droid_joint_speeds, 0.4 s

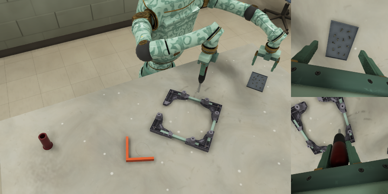R joints 114 40 -80 96 152 -136 89, 521 -204 283, 0 0 -100, -34 94 0, 32. L joints 88 37 -70 76 117 -120 8, 607 263 107, 0 0 -100, 93 37 0, 100. Torso joints 229. Base. Camera 1022 -974 1086, -51 42 -75, 63 77 0

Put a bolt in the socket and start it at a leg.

[0.00, 0.00, 0.00, 0.00, 0.00, 0.00, 0.00, 1.00, -0.07, -0.28, -0.01, -0.32, -0.22, 0.16, -0.03, 0.39, 0.000, 0.000, 0.000, 0.000]
